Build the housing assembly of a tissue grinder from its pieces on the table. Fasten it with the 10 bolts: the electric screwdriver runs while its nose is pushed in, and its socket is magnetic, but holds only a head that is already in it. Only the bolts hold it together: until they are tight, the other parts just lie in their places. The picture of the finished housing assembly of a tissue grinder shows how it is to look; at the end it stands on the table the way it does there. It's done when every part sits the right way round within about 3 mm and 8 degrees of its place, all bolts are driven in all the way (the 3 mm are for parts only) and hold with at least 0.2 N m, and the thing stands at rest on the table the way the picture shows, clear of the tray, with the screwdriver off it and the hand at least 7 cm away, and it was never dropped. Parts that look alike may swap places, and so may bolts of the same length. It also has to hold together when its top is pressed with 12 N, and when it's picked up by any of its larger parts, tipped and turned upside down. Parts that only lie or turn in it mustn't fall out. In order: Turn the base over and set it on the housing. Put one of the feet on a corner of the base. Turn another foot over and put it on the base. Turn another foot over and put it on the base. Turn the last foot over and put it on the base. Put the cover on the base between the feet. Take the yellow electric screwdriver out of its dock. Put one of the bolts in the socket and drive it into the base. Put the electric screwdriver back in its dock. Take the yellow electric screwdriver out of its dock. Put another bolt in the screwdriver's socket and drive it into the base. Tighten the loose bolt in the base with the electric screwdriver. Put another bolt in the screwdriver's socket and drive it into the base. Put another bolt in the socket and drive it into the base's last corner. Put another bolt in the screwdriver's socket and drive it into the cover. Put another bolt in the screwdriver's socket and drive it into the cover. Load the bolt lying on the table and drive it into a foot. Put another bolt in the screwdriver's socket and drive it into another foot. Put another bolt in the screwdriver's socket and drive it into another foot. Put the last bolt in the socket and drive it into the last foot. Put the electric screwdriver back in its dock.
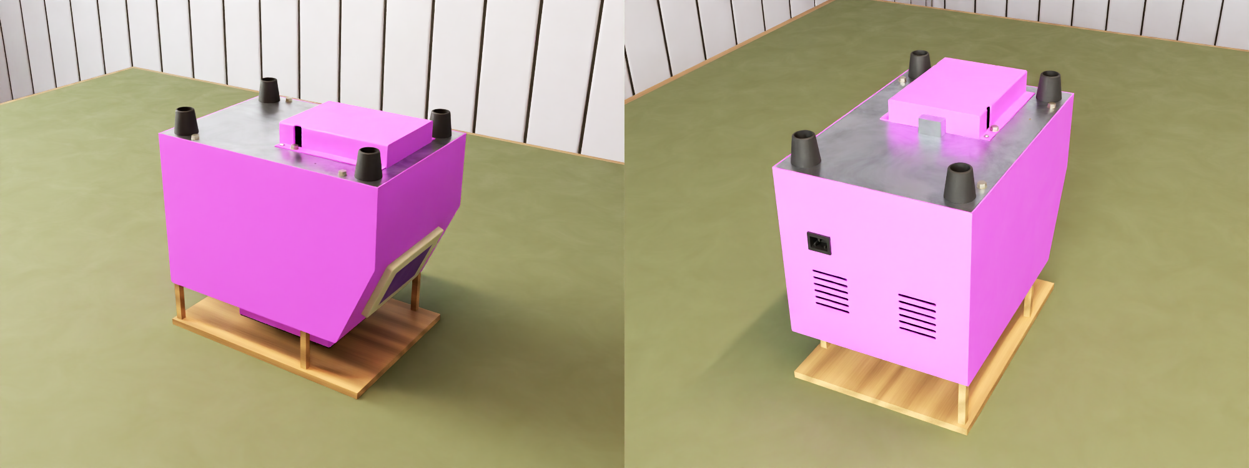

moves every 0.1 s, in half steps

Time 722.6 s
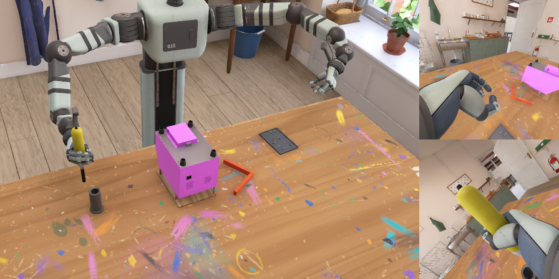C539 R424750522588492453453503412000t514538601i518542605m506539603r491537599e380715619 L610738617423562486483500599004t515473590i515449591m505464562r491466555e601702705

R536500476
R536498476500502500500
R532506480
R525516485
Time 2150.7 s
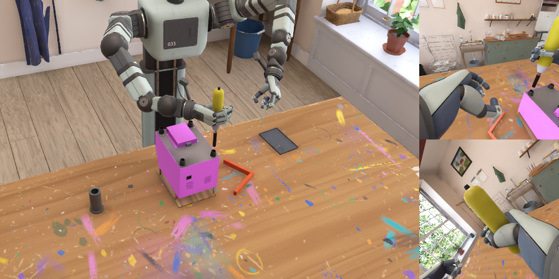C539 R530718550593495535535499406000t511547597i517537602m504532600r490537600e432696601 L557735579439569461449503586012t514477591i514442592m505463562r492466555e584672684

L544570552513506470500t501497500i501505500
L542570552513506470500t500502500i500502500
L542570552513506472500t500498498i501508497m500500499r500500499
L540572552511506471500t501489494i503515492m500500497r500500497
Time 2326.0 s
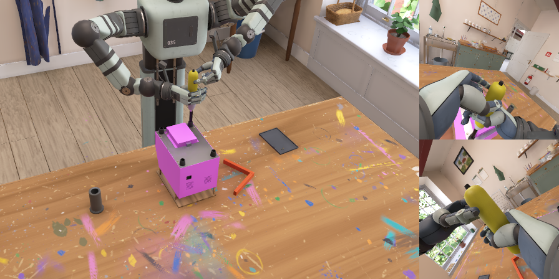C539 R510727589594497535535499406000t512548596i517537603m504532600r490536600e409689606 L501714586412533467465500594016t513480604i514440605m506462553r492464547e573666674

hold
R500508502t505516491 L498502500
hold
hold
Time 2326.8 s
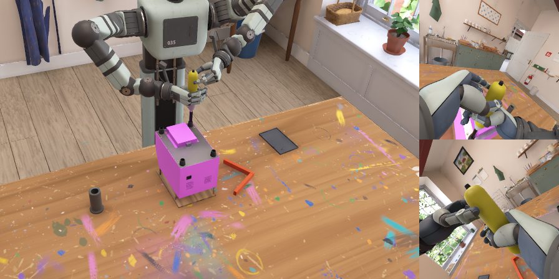C539 R510728589594497535535499406000t511548597i517537603m504532600r490537601e409689606 L501714586412533467465500594016t513480604i514440605m506462553r492464547e573667673

Rr501498499
Rr501497499
L500500502
Rr500498499
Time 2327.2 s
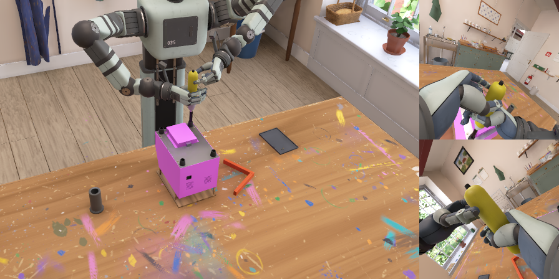C539 R510728589594497535535499406000t511548597i517538603m504532600r490537601e409689606 L501714586412533467465500594016t514480604i514440605m506462553r492464547e573667673

Li505536482
hold
Rr501498499
hold
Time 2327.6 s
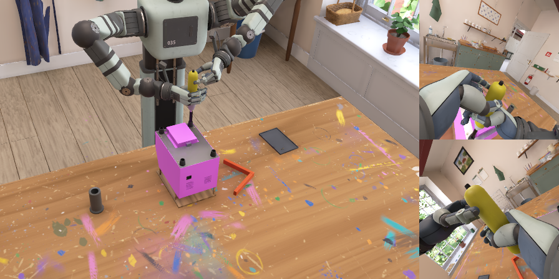C539 R510728589594497535535499406000t511548597i517538603m504532600r490537601e409689606 L501714586412533467465500594016t514480604i513440605m506462553r492464547e573667673

hold
hold
hold
hold
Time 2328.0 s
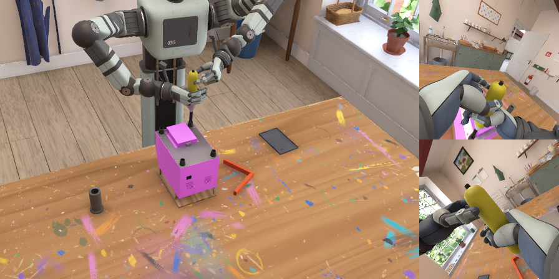C539 R510728589594497535535499406000t511548597i517538603m504532600r490537601e409689606 L501714586412533467465500594016t514480604i513440605m506462553r492464547e573667673

hold
hold
hold
R498502502 L500498502
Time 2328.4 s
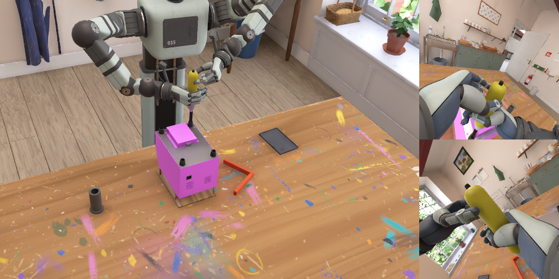C539 R510728589594497535535499406000t511548597i517538603m504532600r490537601e409689606 L501714586412533467465500594016t514480604i513440605m506462553r492464547e573667673

R498500502 L500494502
R500498502t506516490 L500494502t502476492i503524492
L500494502t500496499i500504499
R500500502 L498494502t500501500i500499500
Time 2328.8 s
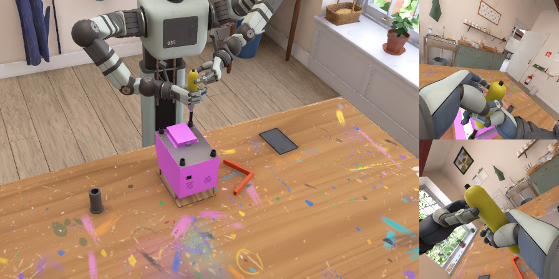C539 R510727589594497535535499406000t511548597i517538603m504532600r490537601e409688606 L501713586412533467465500594018t513481604i513439605m506462553r492464547e573666674

hold
Lt501500500
Lt500501500i501500500
L504496504t500504500i500497500
L513492507t500509500i500492500m500501504r500501503
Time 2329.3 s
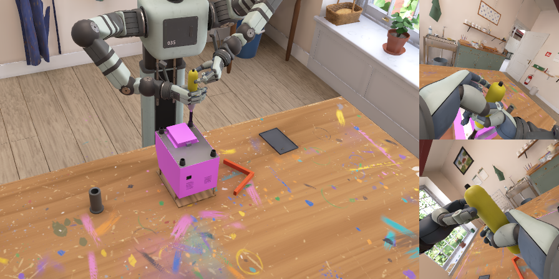C539 R510727589594497535535499406000t511548597i517538603m504532600r490537601e408688606 L501713586412533467465500594023t513484604i513436605m506462553r492464547e573666674

L528488513t500510500i500489500m500502506r500501504
L544484519i500492500m500501506r500501505
L557478524i499497500m500500505r500501505
L567474527i499501500m500500504r500501504
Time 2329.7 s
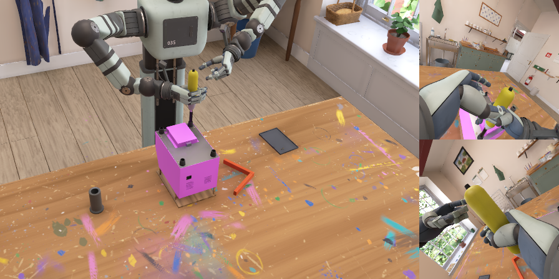C539 R510727589594497535535499406000t511548596i517538603m504532600r490537601e409688606 L511709590412533467465500594035t513493604i513427605m506464560r492466554e579666682

L565474525
L552480520t499500500
L534486514i500501500
L515492508
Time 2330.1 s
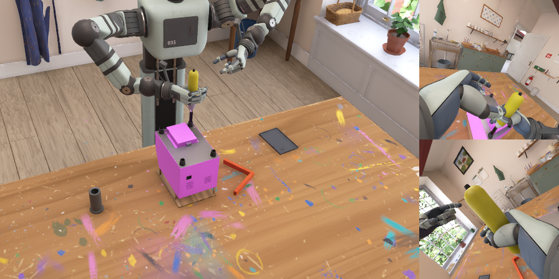C539 R510727589594497535535499406000t511548596i517538603m504532600r490537601e409688606 L521705594412533467465500594034t512493604i512428606m506464562r492466555e584667692

hold
hold
hold
R498500502
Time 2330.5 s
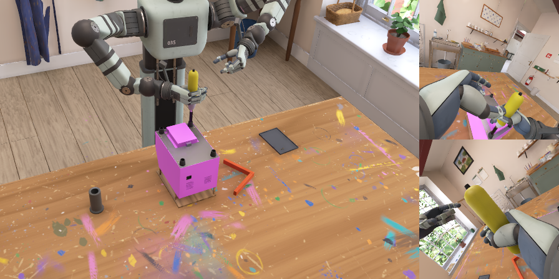C539 R510727589594497535535500406000t511548596i517538603m504532600r490537601e409688606 L521705594412533467465500594034t512493604i512428606m506464562r492466555e585667693

hold
hold
hold
hold
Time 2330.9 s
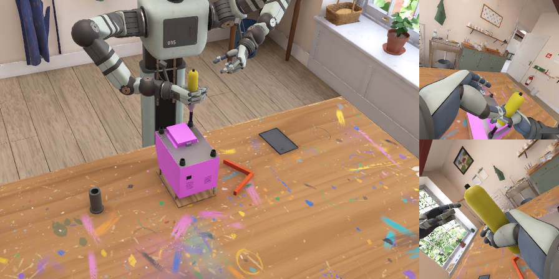C539 R510727589594497535535500406000t511548596i517538603m504532600r490537601e408688606 L521705594412533467465500594034t512493604i512428606m506464562r492466555e585667693

hold
hold
hold
hold
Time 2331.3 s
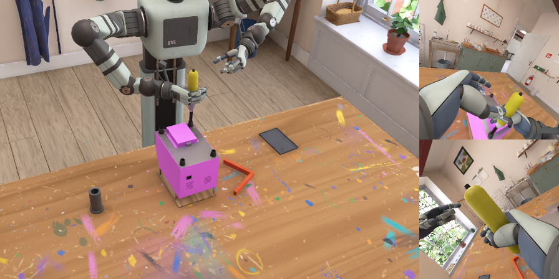C539 R510727589594497535535500406000t511548596i517538603m504532600r490537601e408688606 L521705594412533467465500594034t512493604i512428606m506464562r492466555e585667693

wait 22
Ri498485492
hold
Rt506515491
Ri498484491
hold
hold
hold
hold
hold
hold
hold
hold
hold
hold
hold
Ri498485492
hold
hold
hold
Ri498484491
hold
hold
hold
hold
hold
hold
hold
hold
hold
hold
hold
Ri498485492
hold
hold
hold
Ri498484491
hold
hold
hold
hold
hold
hold
hold
hold
Ri498485492
hold
hold
hold
R498496502i498484491
